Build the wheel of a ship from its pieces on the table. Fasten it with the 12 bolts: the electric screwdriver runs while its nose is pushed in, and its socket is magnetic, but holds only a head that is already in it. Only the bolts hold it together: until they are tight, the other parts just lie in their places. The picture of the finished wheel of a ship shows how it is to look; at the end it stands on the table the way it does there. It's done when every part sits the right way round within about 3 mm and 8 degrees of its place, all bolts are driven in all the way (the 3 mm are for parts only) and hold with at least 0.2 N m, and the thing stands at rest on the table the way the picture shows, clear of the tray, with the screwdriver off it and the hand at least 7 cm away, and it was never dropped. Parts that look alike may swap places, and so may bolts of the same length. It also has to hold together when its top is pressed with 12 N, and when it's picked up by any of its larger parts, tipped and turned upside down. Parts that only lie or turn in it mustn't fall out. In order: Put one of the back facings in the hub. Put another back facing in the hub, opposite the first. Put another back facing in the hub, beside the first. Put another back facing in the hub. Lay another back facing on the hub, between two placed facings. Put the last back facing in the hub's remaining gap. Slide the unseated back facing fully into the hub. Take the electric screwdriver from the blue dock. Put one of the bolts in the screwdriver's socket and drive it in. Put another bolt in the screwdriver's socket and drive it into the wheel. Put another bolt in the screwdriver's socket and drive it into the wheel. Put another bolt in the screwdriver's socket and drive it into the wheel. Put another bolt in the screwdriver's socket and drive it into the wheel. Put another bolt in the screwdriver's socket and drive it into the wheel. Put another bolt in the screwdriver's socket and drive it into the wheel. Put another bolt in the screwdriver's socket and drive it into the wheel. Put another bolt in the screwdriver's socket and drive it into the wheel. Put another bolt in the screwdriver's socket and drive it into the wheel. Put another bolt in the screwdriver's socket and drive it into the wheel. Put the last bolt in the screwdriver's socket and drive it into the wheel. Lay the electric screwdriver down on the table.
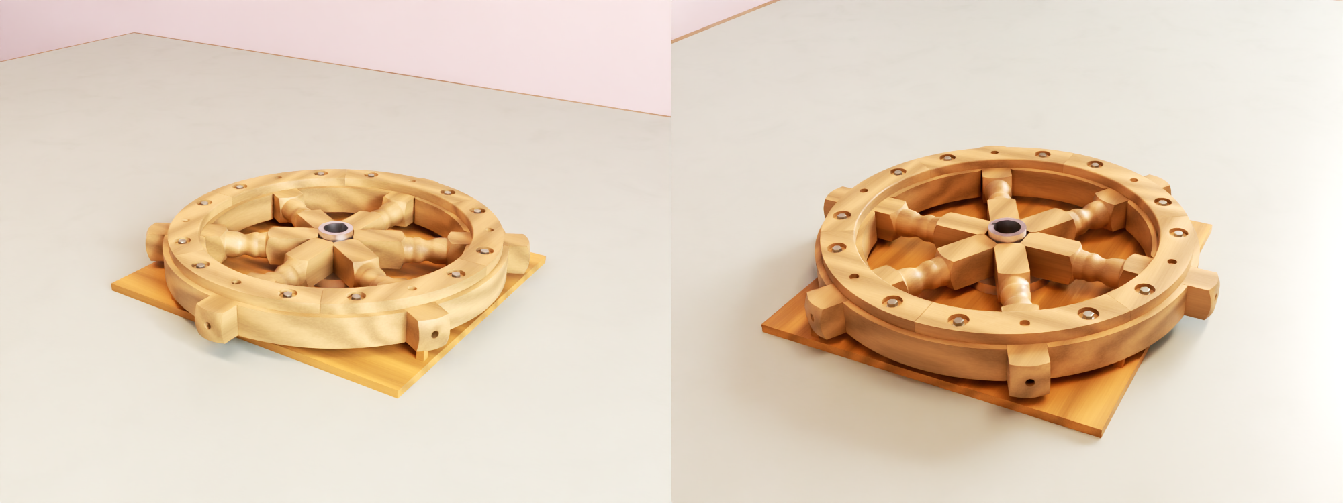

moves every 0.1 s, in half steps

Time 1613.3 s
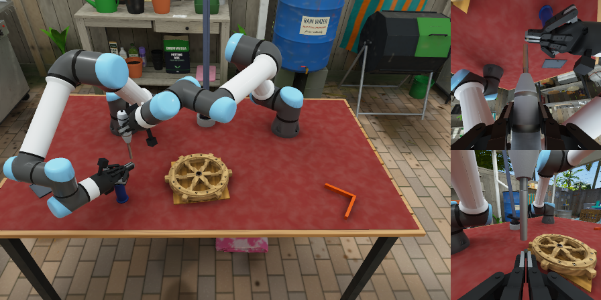C540 R415710471560509579580499439002 L416667474438564544441499419037

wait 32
L500498500499494498500
L502498499499488496500
L500498500498476494500
L500500500496466495500
L499498498497458497500
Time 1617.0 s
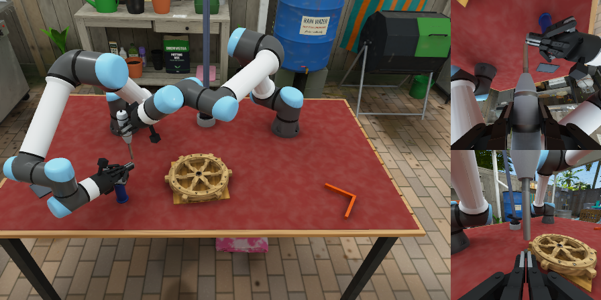C540 R415710471560509579580499439002 L416667474434567533455500411037

L499498498498454501500
L500496500499454504500
L500496500500460506500
L500498500500472506500
L500500500502484506500
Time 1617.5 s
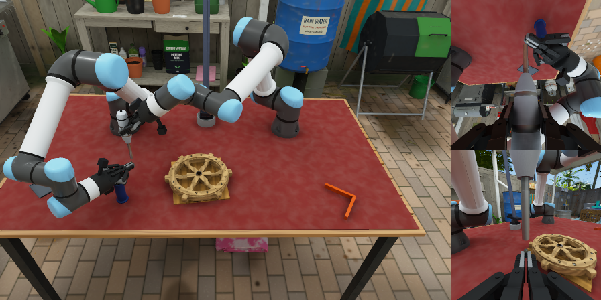C540 R415710471560509579580499439002 L416667474425565507490499400037

hold
hold
hold
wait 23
L501504496500504500500
L501512491500508500500
